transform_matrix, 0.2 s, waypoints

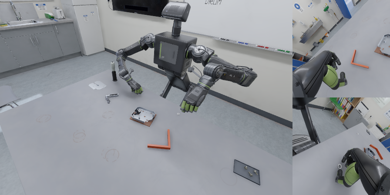R 319 -128 5, -1 3 -100, -26 97 3, 14, tips 17 26 106, 17 68 108, 6 44 74, -10 40 66, -21 39 59. L 460 381 239, -1 0 -100, -99 15 1, 14, tips 17 -26 107, 17 -68 107, 6 -44 74, -10 -40 66, -21 -39 59. Base. Camera 978 539 714, -59 -50 -63, -66 75 2
right matrix: -0.966 -0.260 -0.012 0.319 -0.260 0.965 0.032 -0.128 0.004 0.034 -0.999 0.005; gripper: 0.014; thumb: 0.017 0.026 0.106; index: 0.017 0.068 0.108; middle: 0.006 0.044 0.074; ring: -0.010 0.040 0.066; little: -0.021 0.039 0.059
left matrix: -0.150 -0.989 -0.014 0.460 -0.989 0.150 0.003 0.381 -0.001 0.014 -1.000 0.239; gripper: 0.014; thumb: 0.017 -0.026 0.107; index: 0.017 -0.068 0.107; middle: 0.006 -0.044 0.074; ring: -0.010 -0.040 0.066; little: -0.021 -0.039 0.059
base: 0.000 0.000 0.000

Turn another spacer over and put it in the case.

right matrix: -0.966 -0.260 -0.013 0.318 -0.260 0.965 0.032 -0.127 0.004 0.034 -0.999 0.002; ring: -0.010 0.041 0.065
left matrix: -0.150 -0.989 -0.013 0.460 -0.989 0.150 0.003 0.381 -0.001 0.013 -1.000 0.239; little: -0.021 -0.039 0.058
